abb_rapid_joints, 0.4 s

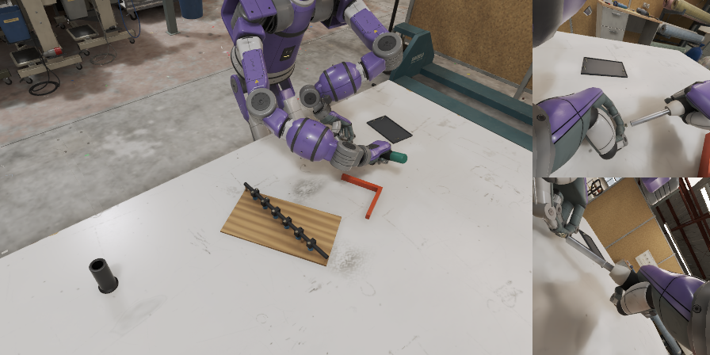R joints 84 22 -63 58 126 -55 -110, 593 20 786, 28 52 -81, -26 85 46, 0, tips 35 64 103, 20 37 68, 5 37 67, -9 34 61. L joints 109 -1 -121 106 49 -106 -134, 441 -15 773, 69 -18 -70, -1 -97 24, 0, tips 18 -41 106, 19 -53 108, 6 -45 63, -10 -43 56. Torso joints 371. Base. Camera 1149 -800 1596, -61 39 -69, 53 85 1
T_ROB_R: MoveAbsJ [83.6,22.4,-63.0,57.6,126.4,-54.8,-110.3], vmax, fine, tool0;
T_ROB_R: g_MoveTo 0.0;
T_ROB_R: Set_thumb [35.3,63.8,102.7];
T_ROB_R: Set_index [20.0,37.5,67.9];
T_ROB_R: Set_middle [5.2,36.5,67.4];
T_ROB_R: Set_ring [-9.2,34.4,60.8];
T_ROB_L: MoveAbsJ [109.1,-1.1,-120.6,105.9,49.4,-106.0,-134.1], vmax, fine, tool0;
T_ROB_L: g_MoveTo 0.0;
T_ROB_L: Set_thumb [17.6,-40.6,106.0];
T_ROB_L: Set_index [19.3,-52.9,108.1];
T_ROB_L: Set_middle [6.4,-45.1,63.1];
T_ROB_L: Set_ring [-10.2,-43.0,55.6];
Set_torso [371.4];
Set_base [0.0,0.0,0.0];

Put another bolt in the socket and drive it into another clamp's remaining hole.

T_ROB_R: MoveAbsJ [83.8,22.6,-63.1,57.9,126.3,-54.7,-110.0], vmax, fine, tool0;
T_ROB_R: Set_thumb [34.2,64.5,102.0];
T_ROB_R: Set_index [20.0,46.4,56.9];
T_ROB_R: Set_middle [5.0,44.5,60.4];
T_ROB_R: Set_ring [-10.5,44.2,53.8];
T_ROB_L: MoveAbsJ [109.3,-1.0,-120.4,105.9,49.6,-106.0,-134.3], vmax, fine, tool0;
T_ROB_L: Set_thumb [18.6,-45.6,103.0];
T_ROB_L: Set_index [19.3,-49.9,107.1];
T_ROB_L: Set_middle [6.4,-45.4,63.4];
T_ROB_L: Set_ring [-10.2,-43.1,56.4];
Set_base [0.1,0.2,0.0];
